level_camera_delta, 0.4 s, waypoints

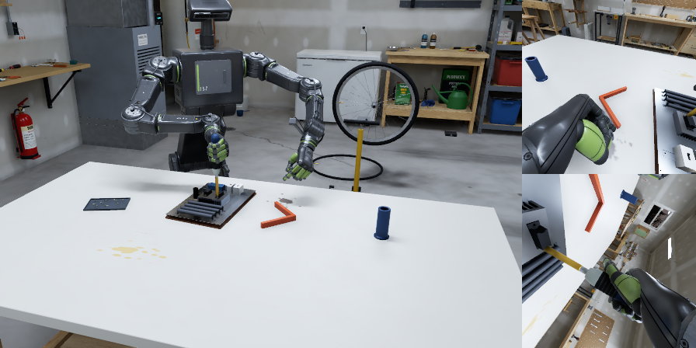R -180 523 1462, -45 27 -85, 89 8 -45, 0, tips 65 97 77, 21 31 75, 5 28 63, -11 28 61, -27 38 70. L 94 618 1561, -63 77 -9, -25 -10 96, 0, tips 21 -44 80, 17 -47 124, 6 -44 74, -10 -40 66, -22 -38 60. Base. Camera 1476, 0 36 93, 100 0 0

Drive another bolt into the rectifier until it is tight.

R501484500500500500501t499499502i500500495m500502496r499502496l500501498 L500500500500500500500t500500500i500500500m500500501r500500500l500500500 B500500500
